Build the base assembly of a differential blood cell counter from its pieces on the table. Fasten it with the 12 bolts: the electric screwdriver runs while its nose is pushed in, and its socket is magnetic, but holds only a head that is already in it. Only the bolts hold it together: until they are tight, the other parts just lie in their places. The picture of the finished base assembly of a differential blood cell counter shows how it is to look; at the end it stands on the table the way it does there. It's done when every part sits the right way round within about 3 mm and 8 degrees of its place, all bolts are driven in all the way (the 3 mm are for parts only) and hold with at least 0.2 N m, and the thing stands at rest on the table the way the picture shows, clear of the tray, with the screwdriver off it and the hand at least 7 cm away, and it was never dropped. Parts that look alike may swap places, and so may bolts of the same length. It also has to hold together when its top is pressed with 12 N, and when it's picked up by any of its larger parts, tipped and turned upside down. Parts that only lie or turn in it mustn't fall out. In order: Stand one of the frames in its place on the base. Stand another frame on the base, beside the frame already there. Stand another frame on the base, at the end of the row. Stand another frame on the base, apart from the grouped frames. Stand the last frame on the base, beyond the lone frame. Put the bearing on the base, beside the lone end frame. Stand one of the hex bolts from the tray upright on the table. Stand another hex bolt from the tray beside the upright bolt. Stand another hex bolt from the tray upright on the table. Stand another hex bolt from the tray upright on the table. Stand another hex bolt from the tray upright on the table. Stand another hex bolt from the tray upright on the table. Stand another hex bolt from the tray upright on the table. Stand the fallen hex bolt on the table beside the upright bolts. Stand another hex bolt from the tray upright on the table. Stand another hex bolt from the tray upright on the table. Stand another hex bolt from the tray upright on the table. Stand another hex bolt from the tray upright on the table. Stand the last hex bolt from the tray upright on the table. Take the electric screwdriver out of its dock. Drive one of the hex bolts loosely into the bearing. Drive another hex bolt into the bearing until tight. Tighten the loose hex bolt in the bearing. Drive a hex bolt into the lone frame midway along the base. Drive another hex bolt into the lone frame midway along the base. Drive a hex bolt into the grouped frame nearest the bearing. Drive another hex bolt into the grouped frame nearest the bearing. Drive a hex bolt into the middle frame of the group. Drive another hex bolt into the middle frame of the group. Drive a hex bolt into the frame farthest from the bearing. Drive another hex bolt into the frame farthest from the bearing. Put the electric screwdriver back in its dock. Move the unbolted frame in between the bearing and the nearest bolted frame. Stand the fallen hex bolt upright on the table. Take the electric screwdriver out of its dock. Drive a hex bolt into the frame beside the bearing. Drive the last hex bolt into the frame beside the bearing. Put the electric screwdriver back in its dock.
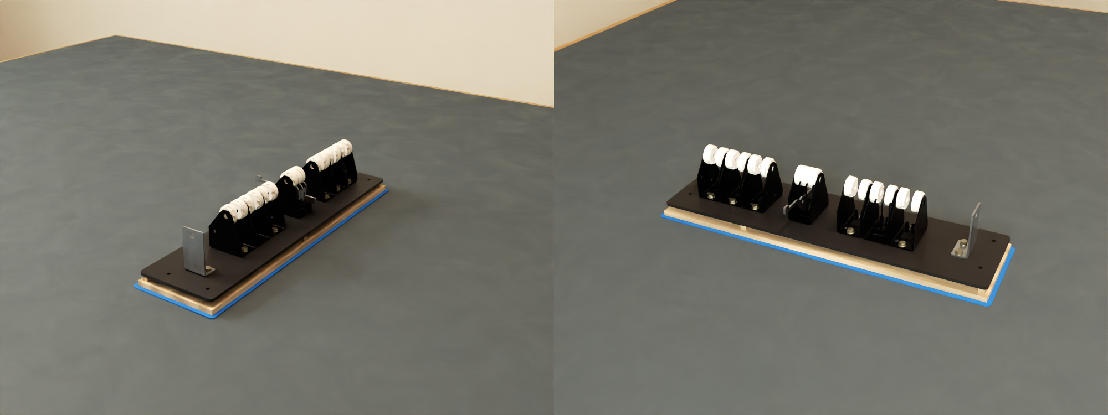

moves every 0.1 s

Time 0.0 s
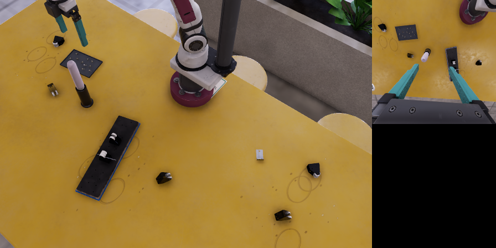C559 R418689442500600499578499437080

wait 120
R499500500
R491505506500503501500
R479512513500507502500
R469520518500510503500
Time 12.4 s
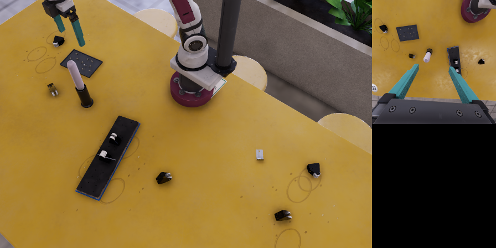C559 R414691444499600499575500434080

R463526521500512503500
R461529524500514504500
R461529527500514505480
R464529529500514505500
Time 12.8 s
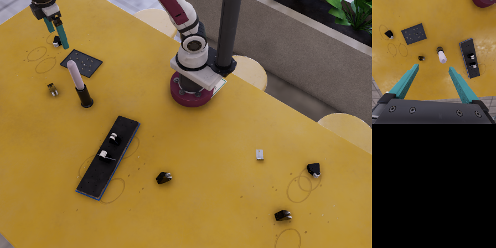C559 R399702453495600499562502422080

R467530530500514505500
R470531530500515506500
R472532530500515506500
R473533531500514506500
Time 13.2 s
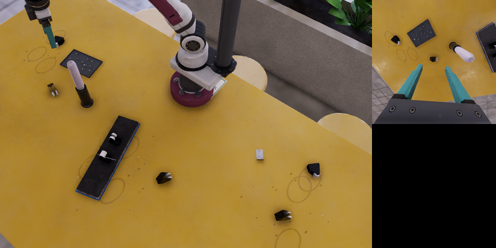C559 R386715466489599500545505411060

R472533533499514505500
R473534535499515506500
R475535536499515506500
R479534537499515506500
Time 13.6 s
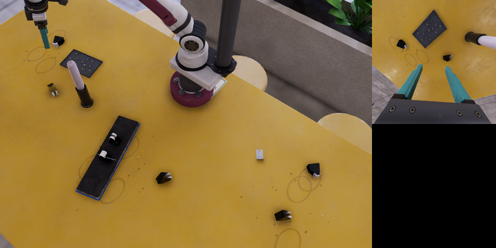C559 R376729479483599501525505403060

R481533539499515506500
R484533541499516506500
R487535541499516506500
R489535541499516506500
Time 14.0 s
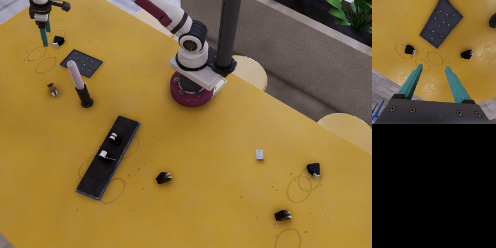C559 R369743495477597503503504400060

R490534541500515506500
R492533541500516506500
R494533539499516507500
R496532536499515506500
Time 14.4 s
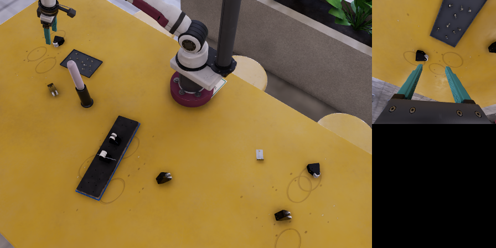C559 R366757512471596507481502402060

R497530533500513505500
R498523524500509504500
R498514514500505503500
R498506505
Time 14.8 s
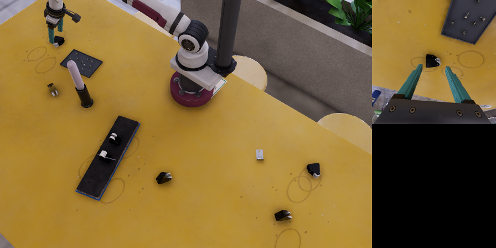C559 R365766522468594510469499405060

R499503502
hold
R500500500
hold
hold
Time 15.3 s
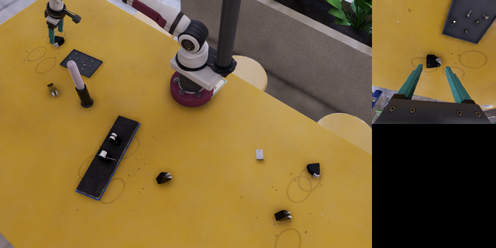C559 R365767522467594511468500405060

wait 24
R500503500
R500507500500499500500
R499512500
R497514501500499500500
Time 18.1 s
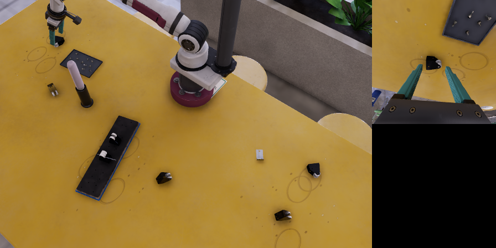C559 R365770522467594510469500405060

R496515501500499500500
R495514500
R496511500
R497507500
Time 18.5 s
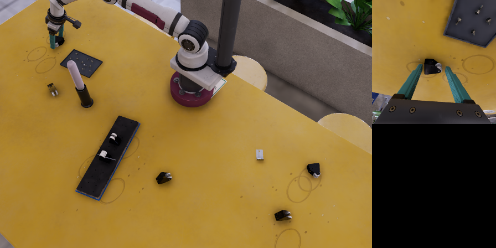C559 R363775522468594510470500405060

R499504501
hold
hold
hold
R500500500500500500460
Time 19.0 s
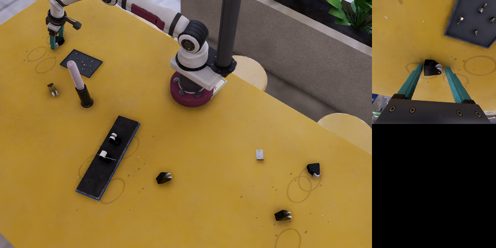C559 R363776522467594510470500405060

R500500500500500500460
R500500500500500500460
R500500500500500500460
R500500500500500500490
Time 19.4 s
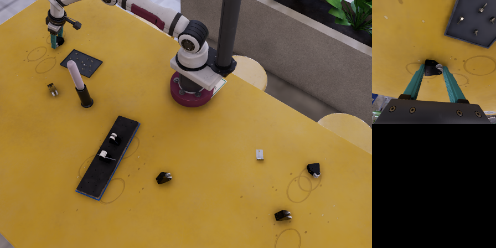C559 R363776522467594510470500405046

R500500500500500500490
R500500500500500500490
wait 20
R500498500
R501491500500501500500
R505484500500503499500
R513483500499509497500
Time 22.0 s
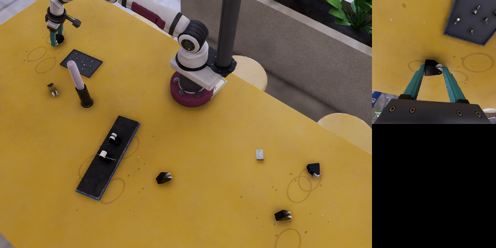C559 R364772523468594511467500406046

R523486500498516496500
R532489501498523495500
R538492502498526494500
R541494503498528493500
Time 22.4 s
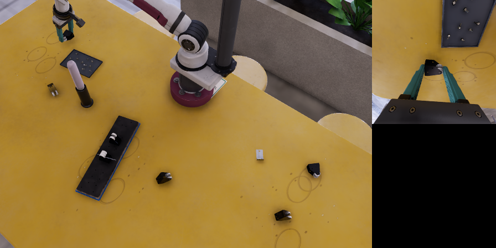C559 R377768523478596517439500421046

R544495502499529494500
R546495501500529495500
R547495500501528496500
R547496498501528497500
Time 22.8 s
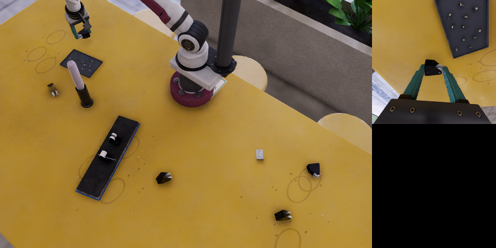C559 R395766524491597524413504451046

R547499495502528497500
R546501494503527498500
R546503493503526498500
R546504490503525499500
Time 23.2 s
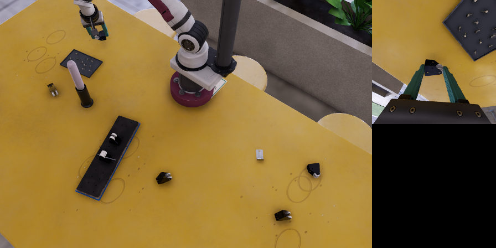C559 R414766521502596529401506486046

R545505488503525500500
R545505488503524501500
R544506488503522501500
R543506488503521501500
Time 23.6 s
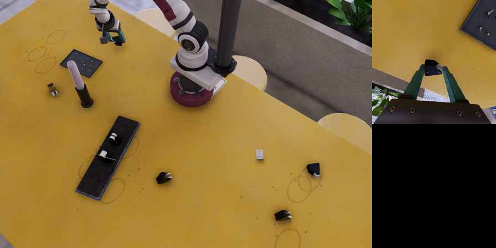C559 R432768517509594532402504518046

R540508488503520501500
R534510489502517501500
R527513490501513501500
R518514494501508501500
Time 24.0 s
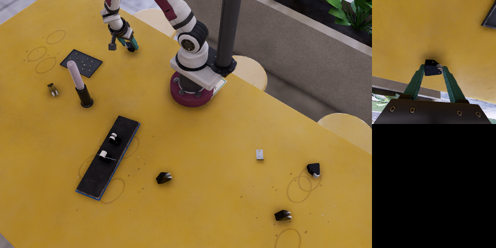C559 R445772513514594532408500539046

R509514497
R503510499500501500500
R501505500
hold
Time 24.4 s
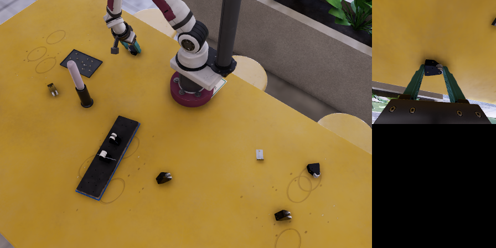C559 R446776512514593533408500540046

hold
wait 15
R500500500500500500514
hold
hold
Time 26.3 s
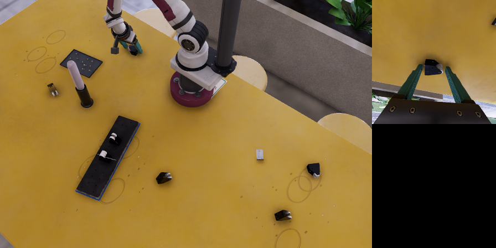C559 R446776512514593533408500540060

hold
hold
R499495499
R499488498
R499481498501502500500
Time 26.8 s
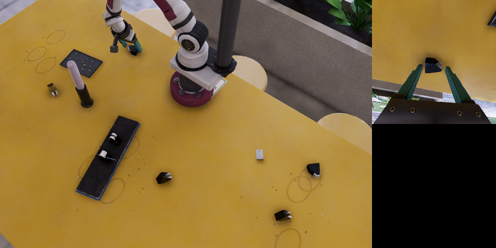C559 R446773512514593533408500540060

R498477501501504500500
R499476505501511499500
R501479510502518498500
R502483513503524498500
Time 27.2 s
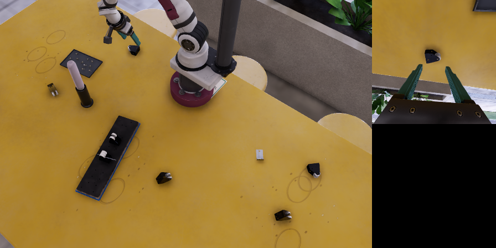C559 R446763514521593531417500556060

R502487515504527498490
R502490514504528498500
R502493511504528498500
R503494508503528498500
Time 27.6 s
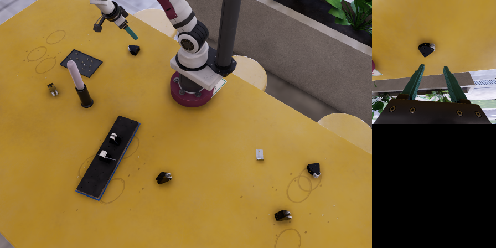C559 R447759519535590524446498584050

R502496506503528498490
R501498504502528498500
R500500502501528498500
R498503499501527498500
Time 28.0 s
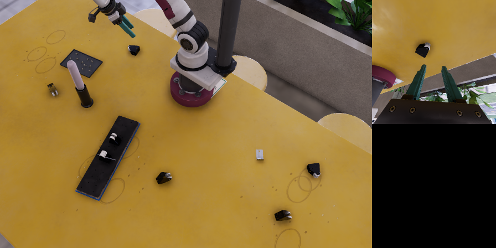C559 R447759520545589510483497599040

R496504497501527498490
R495507496500528497500
R494509495499528497500
R492511493498528498500
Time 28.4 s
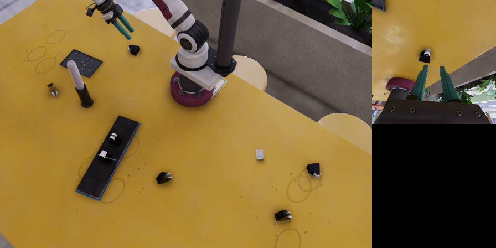C559 R445762518549587491522497597030

R491512492498527498500
R490513492497525497500
R491515493497522498500
R494513494498517499500
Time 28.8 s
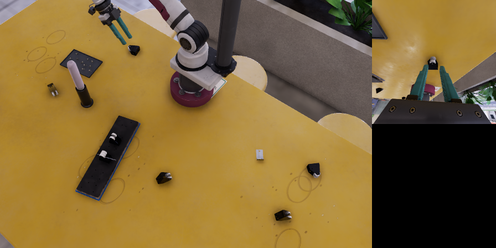C559 R441767515545584471554499584030

R497510496499509500500
R499506498499503500500
hold
hold
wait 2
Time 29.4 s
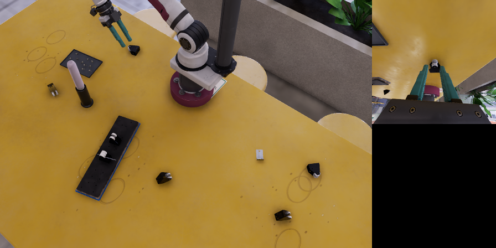C559 R440769514544584468558500581030

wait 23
R501504500501501500500
R502510500
R503513500500501500500
R505512499
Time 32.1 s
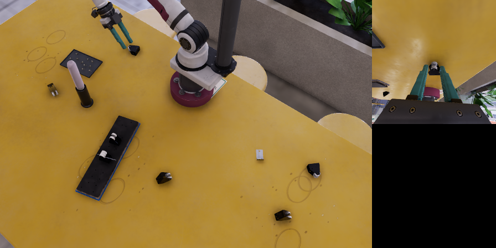C559 R441772514544584468559500581030

R505509498
R504508497
R503506497
hold
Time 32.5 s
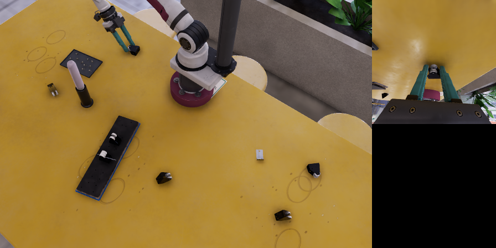C559 R443776513544584468559500581030

hold
R499499500500500500470
hold
R500500500
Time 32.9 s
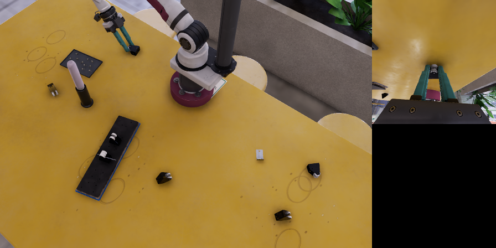C559 R443776513544584468559500581018

hold
hold
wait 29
R500497500
R499489499500500501500
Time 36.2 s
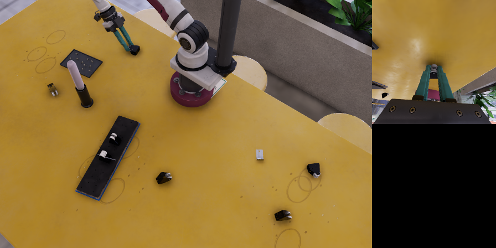C559 R443775513544584468559500581017

R497479495499499502500
R494469487496497503500
R491462478492495504500
R488460471490493506500
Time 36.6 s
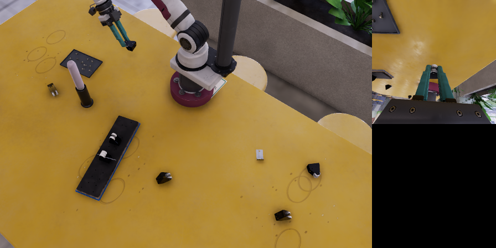C559 R440762507540585465555508583017

R486460466489492507500
R484460465488492507500
R482461465488492507500
R482461464488492508500
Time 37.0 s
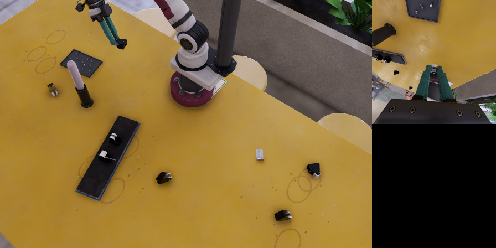C559 R433746492536583458543526587017

R483460464488492508500
R484460464487492509500
R485462464487492509500
R486464461488493509500
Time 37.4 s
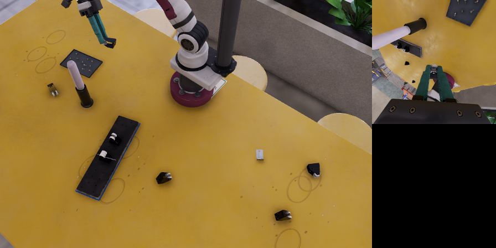C559 R427730478531580449528544585017

R487464459488493509500
R487463459488492510500
R488463460488492511500
R490464459488493511500
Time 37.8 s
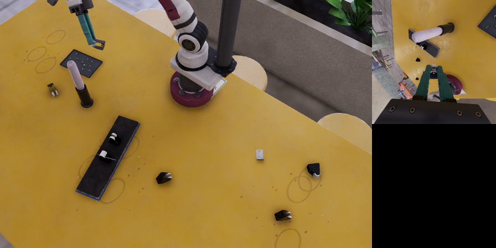C559 R422715461526576440511559580017

R491466458488493511500
R491467458488493512500
R491468457488493513500
R491469456488493513500
